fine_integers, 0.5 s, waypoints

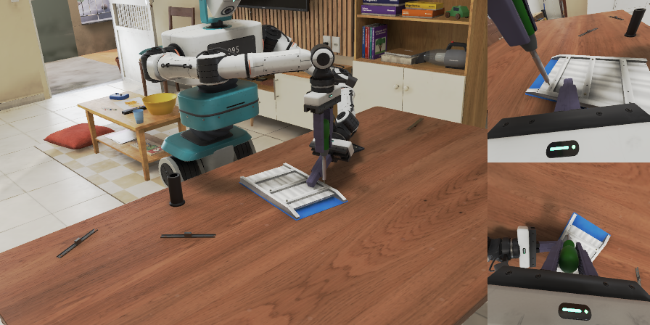R 575 -31 156, 0 0 -100, 21 -98 0, 35. L 529 -38 29, 19 -87 -46, -98 -21 0, 0. Base. Camera 1553 -1097 722, -73 57 -39, 64 77 -7
57478,-3066,15639,31229,3323,60,3457,52935,-3790,2943,17422,-14107,10623,0,0,0,0

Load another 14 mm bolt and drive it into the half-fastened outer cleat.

57464,-3176,15125,31234,3322,77,0,52829,-3734,2554,17514,-14137,10524,0,-7,0,-1
